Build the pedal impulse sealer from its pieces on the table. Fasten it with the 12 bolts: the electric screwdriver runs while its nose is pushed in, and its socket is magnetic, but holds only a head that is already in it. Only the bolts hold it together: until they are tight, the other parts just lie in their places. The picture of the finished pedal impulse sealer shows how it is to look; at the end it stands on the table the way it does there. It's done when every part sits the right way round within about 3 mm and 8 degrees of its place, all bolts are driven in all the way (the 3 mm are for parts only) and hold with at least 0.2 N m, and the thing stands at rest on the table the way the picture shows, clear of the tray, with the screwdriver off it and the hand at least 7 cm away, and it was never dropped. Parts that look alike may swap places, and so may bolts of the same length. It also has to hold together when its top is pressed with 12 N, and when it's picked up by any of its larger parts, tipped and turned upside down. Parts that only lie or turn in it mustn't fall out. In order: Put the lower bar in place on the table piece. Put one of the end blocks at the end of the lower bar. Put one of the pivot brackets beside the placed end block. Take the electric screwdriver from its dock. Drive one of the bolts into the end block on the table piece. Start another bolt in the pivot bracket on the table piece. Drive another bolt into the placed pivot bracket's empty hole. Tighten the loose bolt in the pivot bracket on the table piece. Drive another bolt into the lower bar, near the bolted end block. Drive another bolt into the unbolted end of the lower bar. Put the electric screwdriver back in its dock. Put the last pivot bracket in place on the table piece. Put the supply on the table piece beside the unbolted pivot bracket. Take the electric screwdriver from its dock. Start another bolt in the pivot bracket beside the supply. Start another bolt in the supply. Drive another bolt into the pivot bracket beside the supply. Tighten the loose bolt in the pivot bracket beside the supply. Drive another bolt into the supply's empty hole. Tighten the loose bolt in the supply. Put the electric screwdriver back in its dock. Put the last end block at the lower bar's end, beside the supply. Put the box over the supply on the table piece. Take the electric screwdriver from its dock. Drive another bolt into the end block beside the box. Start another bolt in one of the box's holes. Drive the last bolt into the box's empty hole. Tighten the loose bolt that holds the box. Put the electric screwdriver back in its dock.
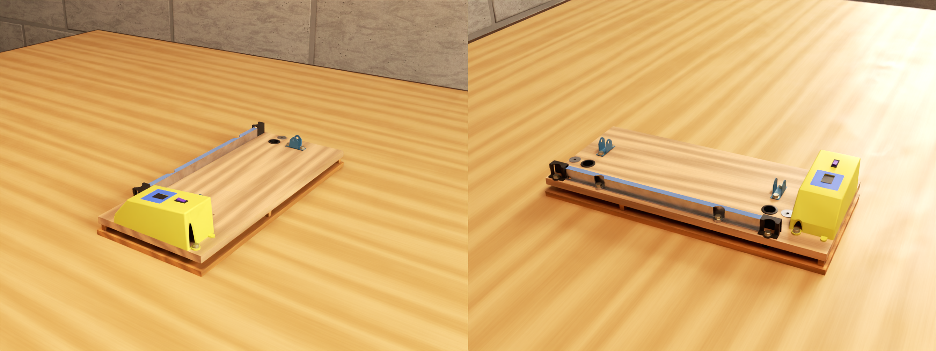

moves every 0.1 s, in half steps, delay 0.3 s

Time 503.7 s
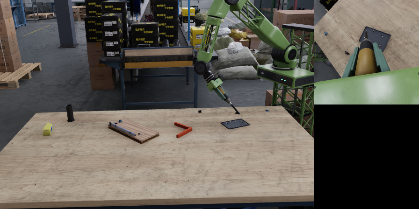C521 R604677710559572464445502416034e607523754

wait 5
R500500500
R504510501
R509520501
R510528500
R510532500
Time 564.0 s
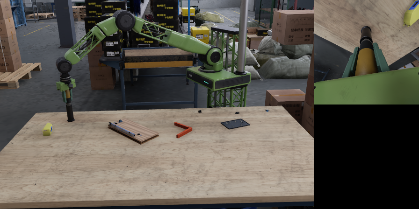C521 R352680730498600505436502423034e448557762

hold
R501502498
R501498498
hold
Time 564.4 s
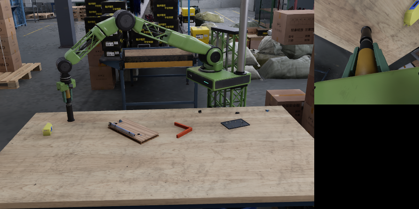C521 R352681730497600505436502423034e448557762

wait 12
R501500498500500500514
hold
R502500497498500499509
hold
R500498500
R499490502
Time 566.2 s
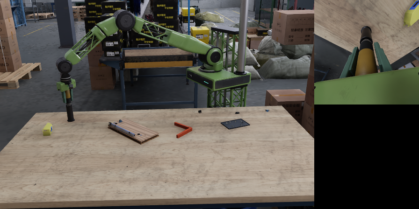C521 R353681730497600505436502423042e448557762

R499480502
R498466499
R498454499500500500505
R500444500
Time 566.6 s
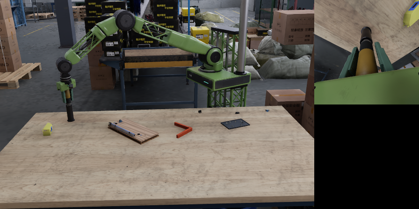C521 R352679730498600504436502423043e449556763

R502438501
R503434499500500500497
R502438501
R506448499
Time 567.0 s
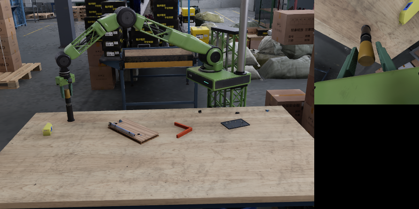C521 R352668730497600504436502423048e451550764

R517462497500498500500
R544476489502490501500
R571488481502482504485
R581510470502476504500
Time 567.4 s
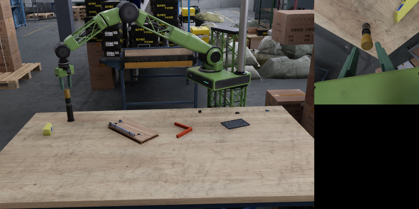C521 R354655729497600504436502423045e455543765

R574534463502470504500
R547562459504468505500
R523578455503468507500
R506590456502468504500
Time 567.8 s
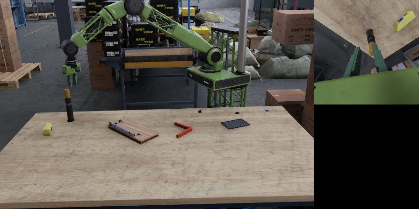C521 R368656724494600505448501414030e465531760

R502590458502468504500
R501588460503470507500
R503584461503472507500
R504572466501478506500
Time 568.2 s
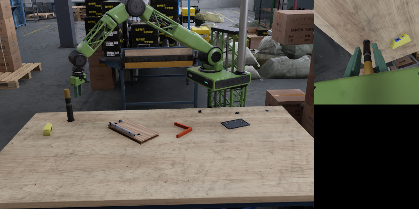C521 R373673715489599505471501404030e462540752

R502558472499484504500
R500540478499488502500
R501530481500494500500
R500516490
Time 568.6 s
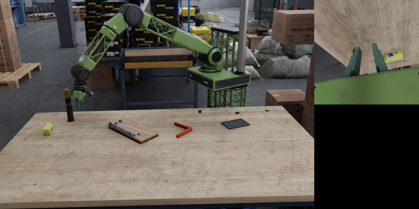C521 R373690706484599504490502401030e460550745

hold
R500498500
hold
hold
